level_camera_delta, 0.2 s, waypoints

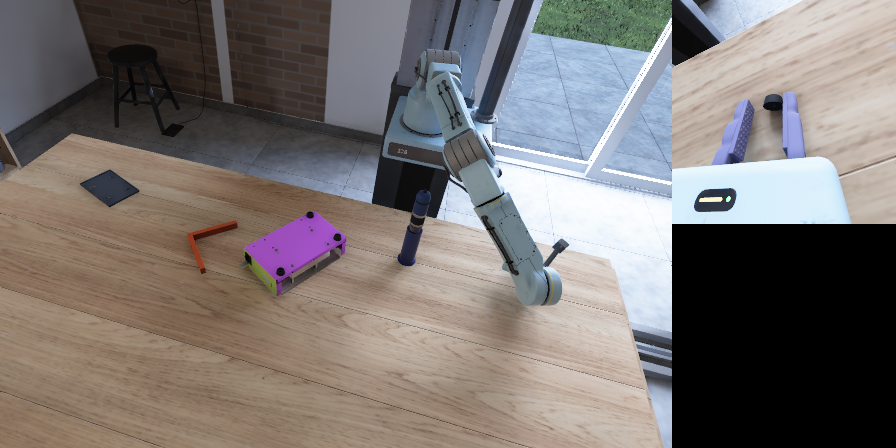R 581 809 729, 43 51 74, 86 0 -50, 33. Base. Camera 825, 5 69 73, 100 -7 0

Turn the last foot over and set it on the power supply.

R501500500500500500502
